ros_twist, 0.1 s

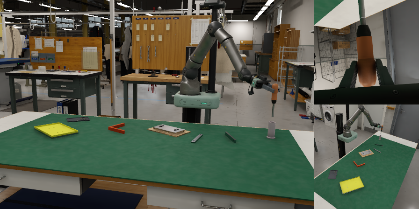R 465 534 279, 61 73 -30, -76 65 0, 35. Base. Camera 2296 301 532, -95 -23 -20, -24 97 1

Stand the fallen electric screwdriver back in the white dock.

twist: {linear: {x: 0.002, y: -0.004, z: -0.027}, angular: {x: 0.00, y: 0.00, z: 0.00}}
gripper: {position: 0.001}
cmd_vel: {linear: {x: 0.000, y: 0.000}, angular: {z: 0.00}}
